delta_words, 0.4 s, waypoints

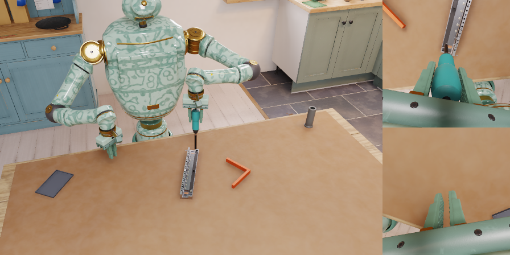R -362 991 1142, 0 100 -1, -57 -1 -82, 11. L 7 887 1257, -1 100 -1, -100 -1 9, 37. Base. Camera 1108, -1 60 80, 100 1 0

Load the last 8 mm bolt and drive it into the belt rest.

R right 0 tipaway 0 L right 1 down 11 away 1 close 10 B500500500
